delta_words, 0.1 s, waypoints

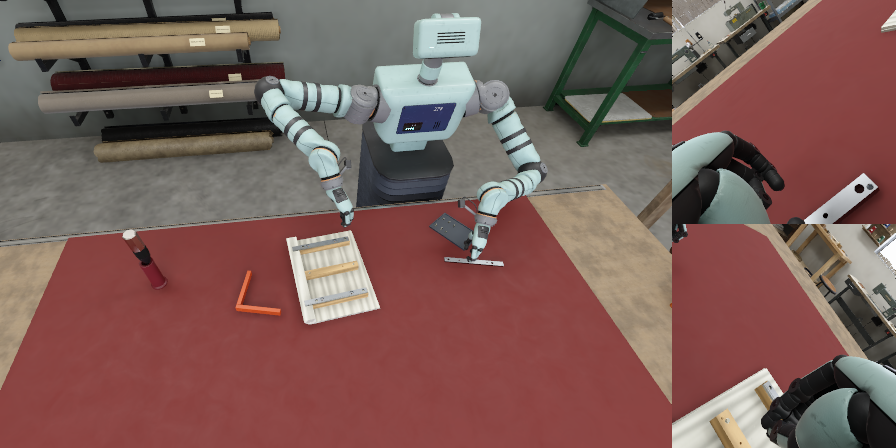R 34 808 728, 0 100 -1, 48 -1 -88, 0, tips 13 42 101, 20 45 105, 5 44 103. L 433 941 706, -21 98 -2, 8 4 100, 16, tips 14 -19 90, 14 -59 92, 5 -37 62. Base. Camera 981, 1 75 66, 100 -1 0

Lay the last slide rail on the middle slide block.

R left 1 away 1 ccw 1t502509496i498493497m499494497 L left 25 down 15 near 2 tipaway 0t500500500i500500500m500500500 B500500500
